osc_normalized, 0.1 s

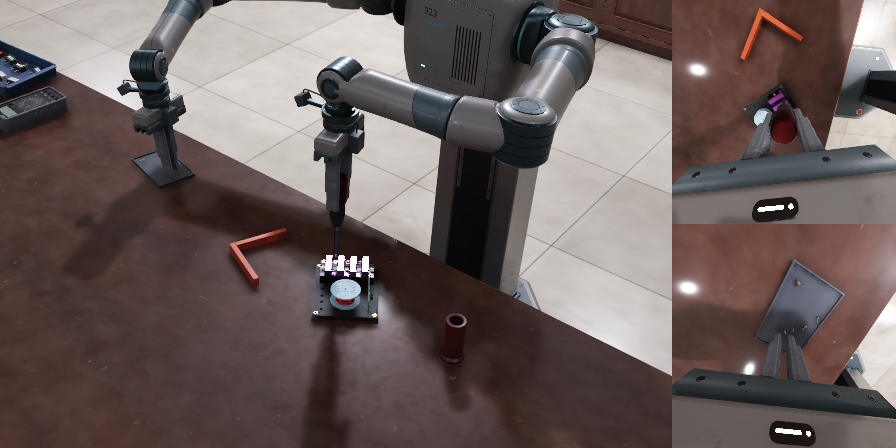R 531 -499 28, -2 13 -99, -99 -12 1, 11. L 562 37 197, 0 0 -100, -97 -25 0, 37. Base. Camera 1709 943 1217, -63 -50 -60, -63 77 2

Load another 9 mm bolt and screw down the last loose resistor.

[0.000, 0.000, 0.000, 0.000, 0.000, 0.000, 0.83, -0.003, -0.001, -0.025, 0.000, 0.000, 0.000, 0.57, 0.000, 0.000, 0.000]
